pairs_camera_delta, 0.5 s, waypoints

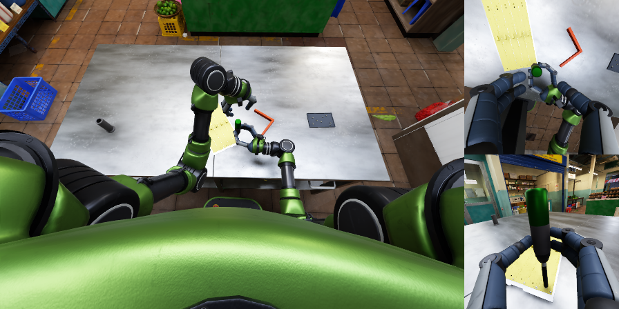R 31 -118 782, -73 -64 23, 68 -68 26, 23, tips 0 -21 144, 12 19 145, -12 19 146. L 27 -177 634, 9 19 98, 97 -23 -4, 50, tips 0 34 145, 12 -33 146, -12 -33 146. Base. Camera 1577, 0 -36 -93

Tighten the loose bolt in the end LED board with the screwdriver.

R: position x=+0 y=+2 z=+4 grip=-15 thumb thumb_x=+0 thumb_y=+18 thumb_z=-6 index index_x=+0 index_y=-13 index_z=-4 middle middle_x=+0 middle_y=-14 middle_z=-6 | L: position x=+0 y=+0 z=+0 grip=+1 thumb thumb_x=+0 thumb_y=+0 thumb_z=+0 index index_x=+0 index_y=+0 index_z=+0 middle middle_x=+0 middle_y=+0 middle_z=+0 | base forward=+0 left=+0 turn_left=+0.0
